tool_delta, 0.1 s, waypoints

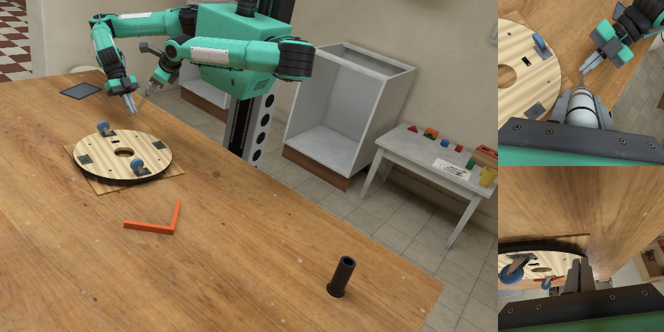R -303 670 1344, 54 71 -45, 65 -1 76, 2. L -226 544 1282, -41 85 35, 16 -31 94, 35. Base. Camera 752, 10 52 85, 98 -19 0

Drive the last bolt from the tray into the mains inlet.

R501501501500500500499 L501500518499503499465 B499499500
